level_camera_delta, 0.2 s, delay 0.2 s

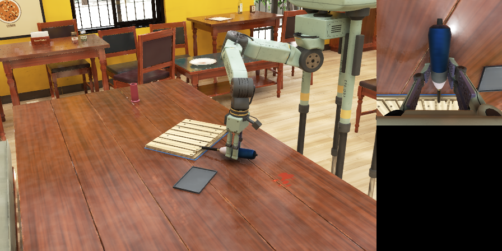R 139 656 1289, -9 99 5, -52 -1 -85, 37. Base. Camera 690, -2 39 92, 100 5 0

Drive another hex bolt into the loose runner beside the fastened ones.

R495500503500500500483 B500500500
